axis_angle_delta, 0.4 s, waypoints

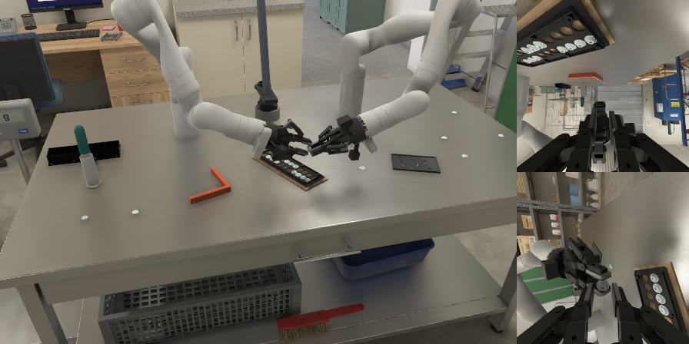R 512 -14 145, 0 91 -42, 0 -42 -91, 26. L 519 29 137, 0 -94 -35, 100 0 0, 18. Camera 1579 -364 778, -82 17 -54, 21 98 -2

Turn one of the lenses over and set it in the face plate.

right position: 0.0 0.0 0.0; gripper: 1.5
left position: 0.0 0.0 0.0; gripper: 1.3
